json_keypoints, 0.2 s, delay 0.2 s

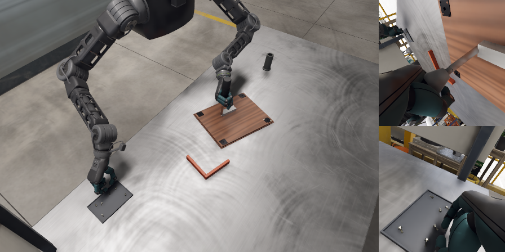R 375 -668 17, 25 5 -97, 19 -98 0, 6, tips 17 32 106, 18 62 108, 6 44 74, -10 40 66. L 510 -69 124, 96 -9 -26, 17 93 32, 0, tips 37 -65 102, 19 -34 72, 6 -34 72, -9 -30 68. Base. Camera 936 -801 962, -45 47 -76, 72 69 0
{"right": {"points": [344.4, -674.4, 132.5, 372.2, -655.3, 16.6, 377.3, -681.0, 16.5], "thumb": [17.4, 31.7, 106.4], "index": [18.3, 62.0, 108.4], "middle": [6.2, 43.6, 74.1], "ring": [-9.9, 40.0, 66.2]}, "left": {"points": [394.4, -58.5, 154.8, 511.6, -59.7, 127.0, 508.2, -78.3, 120.6], "thumb": [36.9, -64.7, 102.3], "index": [19.5, -34.4, 72.4], "middle": [5.6, -34.2, 71.7], "ring": [-8.9, -29.8, 68.0]}, "base": [0.0, 0.0, 0.000]}

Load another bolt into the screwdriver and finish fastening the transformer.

{"right": {"points": [344.5, -674.8, 132.8, 372.3, -655.7, 16.9, 377.4, -681.5, 16.9], "thumb": [17.5, 31.8, 106.5], "index": [18.3, 62.1, 108.3], "middle": [6.2, 43.6, 74.2], "ring": [-9.9, 40.5, 65.6]}, "left": {"points": [395.5, -58.7, 149.0, 513.1, -59.7, 123.4, 509.9, -78.4, 117.1], "thumb": [34.1, -74.7, 95.9], "index": [21.3, -43.4, 55.4], "middle": [5.5, -43.2, 51.7], "ring": [-9.3, -41.7, 47.5]}}
